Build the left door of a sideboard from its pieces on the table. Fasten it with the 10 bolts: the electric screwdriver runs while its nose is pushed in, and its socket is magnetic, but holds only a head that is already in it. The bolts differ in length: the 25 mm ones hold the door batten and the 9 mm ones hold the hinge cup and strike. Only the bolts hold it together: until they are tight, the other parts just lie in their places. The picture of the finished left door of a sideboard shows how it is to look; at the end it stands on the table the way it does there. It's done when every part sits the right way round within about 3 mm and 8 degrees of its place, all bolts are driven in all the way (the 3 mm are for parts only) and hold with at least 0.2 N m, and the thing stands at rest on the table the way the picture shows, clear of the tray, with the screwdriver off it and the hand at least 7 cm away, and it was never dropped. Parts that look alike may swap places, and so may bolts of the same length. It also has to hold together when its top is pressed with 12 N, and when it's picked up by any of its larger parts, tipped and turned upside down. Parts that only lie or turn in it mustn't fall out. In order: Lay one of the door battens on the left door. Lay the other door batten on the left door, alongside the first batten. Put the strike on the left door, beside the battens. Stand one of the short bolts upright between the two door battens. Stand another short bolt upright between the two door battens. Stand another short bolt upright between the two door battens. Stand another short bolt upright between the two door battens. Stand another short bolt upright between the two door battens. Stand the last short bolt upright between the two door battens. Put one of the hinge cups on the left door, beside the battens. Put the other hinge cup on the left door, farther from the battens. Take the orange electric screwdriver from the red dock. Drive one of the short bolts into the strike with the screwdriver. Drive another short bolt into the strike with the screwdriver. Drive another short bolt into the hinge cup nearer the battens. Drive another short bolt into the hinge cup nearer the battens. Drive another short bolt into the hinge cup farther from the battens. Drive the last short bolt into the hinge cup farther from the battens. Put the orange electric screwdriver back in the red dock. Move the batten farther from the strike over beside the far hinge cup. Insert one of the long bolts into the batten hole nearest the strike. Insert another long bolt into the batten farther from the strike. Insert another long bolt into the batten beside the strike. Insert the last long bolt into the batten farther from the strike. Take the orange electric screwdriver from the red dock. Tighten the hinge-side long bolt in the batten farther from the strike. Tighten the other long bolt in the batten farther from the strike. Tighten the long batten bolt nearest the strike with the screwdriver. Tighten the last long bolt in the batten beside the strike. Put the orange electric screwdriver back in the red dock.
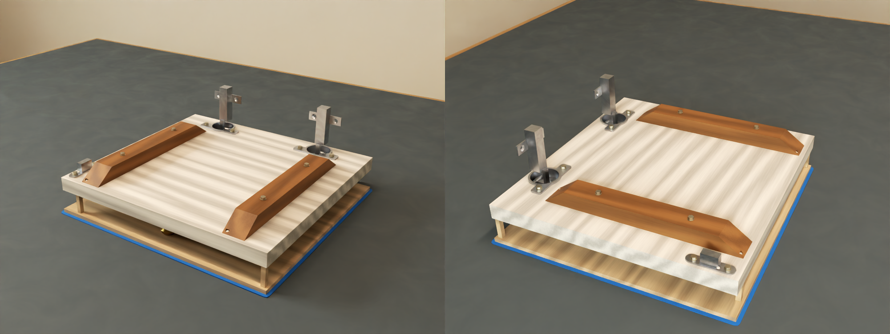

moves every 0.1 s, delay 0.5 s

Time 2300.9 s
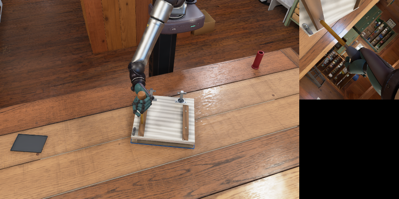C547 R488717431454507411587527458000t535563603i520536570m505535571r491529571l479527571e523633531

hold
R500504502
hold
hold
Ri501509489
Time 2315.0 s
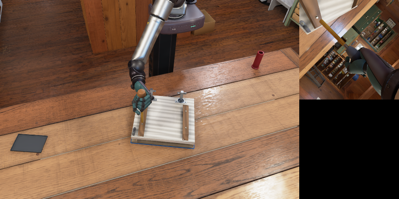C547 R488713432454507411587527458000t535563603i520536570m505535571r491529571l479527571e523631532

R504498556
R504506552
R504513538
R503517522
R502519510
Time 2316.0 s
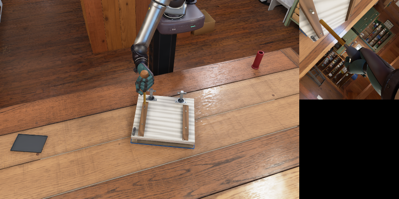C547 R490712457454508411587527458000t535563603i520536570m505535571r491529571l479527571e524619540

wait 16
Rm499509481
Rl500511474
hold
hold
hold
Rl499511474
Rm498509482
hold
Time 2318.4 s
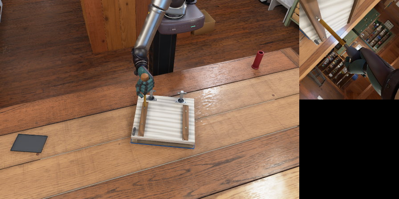C547 R491714457454508411587527458000t535563603i520536570m506535571r491529571l479527571e524621538

hold
hold
hold
hold
hold
Rl498511474
hold
hold
Rm497509482
hold
Rl499511474
hold
hold
hold
hold
Rm498509481
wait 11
Ri500509489
hold
hold
hold
hold
Rm499509481
hold
Ri501509489l500511474
hold
hold
hold
Rl499511474
Rm498509482
hold
hold
hold
hold
hold
hold
hold
hold
Rl498511474
Rm497509482
hold
hold
Rl499511474
hold
hold
hold
hold
R500499501m498509481
R499501501
R499503501
hold
R500501502500500500500
R500501502
hold
R500502501500500501500
R500502501
R501503501
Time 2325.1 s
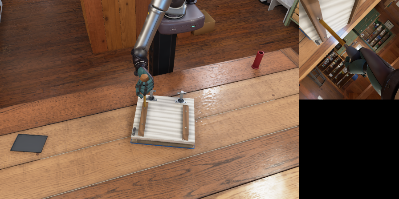C547 R490715457454508411587527458000t535563603i520536570m505535571r491529571l479527571e523622537

R500504501500500500500
hold
R500503501
R500503502
R500503502499500501500
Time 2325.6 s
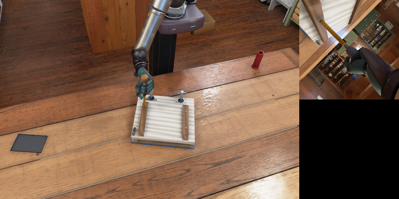C547 R490716458454507411586527458000t535563603i520536570m505535571r491529571l479527571e523623537

Rm499509481l500511474
R500503501
R501503501
R501504501
hold
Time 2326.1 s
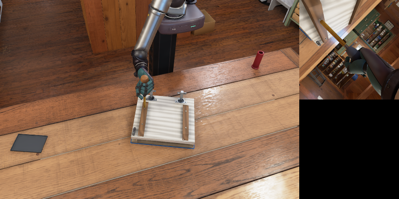C547 R490717457454507411587527458000t535563603i520536570m505535571r491529571l479527571e523624536

hold
R500503502l499511474
hold
Rm498509482
hold
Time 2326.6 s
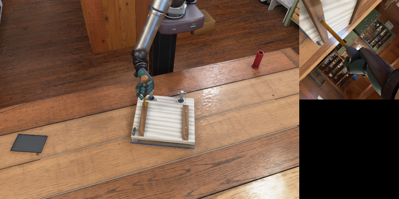C547 R490717457454507411586527458000t535563603i520536570m506535571r491529571l479527571e523624536

R500503502
R500504502
hold
R500504502
hold
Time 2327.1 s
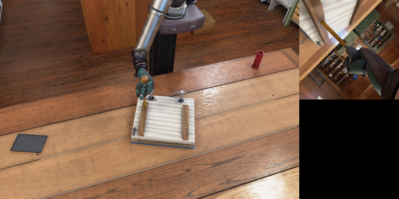C547 R490718457454507411586527458000t535563603i520536570m506535571r491529571l479527571e523624536

hold
R500504502
hold
hold
hold
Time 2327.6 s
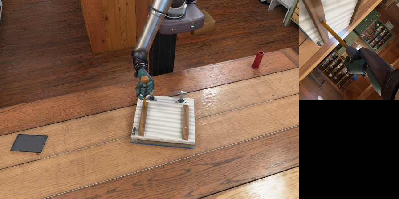C547 R490718457454507411586527458000t535563603i520536570m506535571r491529571l479527571e523624536

Rl498511474
hold
R500504502
Rl499511474
hold
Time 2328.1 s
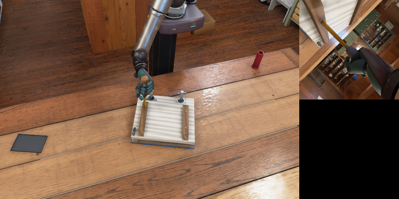C547 R490718457454507411586527458000t535563603i520536570m506535571r491529571l479527571e523625536

hold
hold
hold
hold
hold
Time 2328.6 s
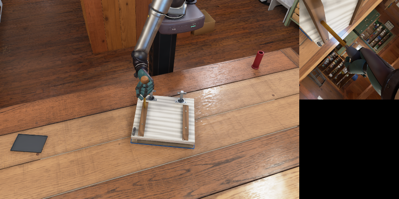C547 R490718457454507411586527458000t535563603i520536570m506535571r491529571l479527571e523625536

hold
hold
hold
hold
hold
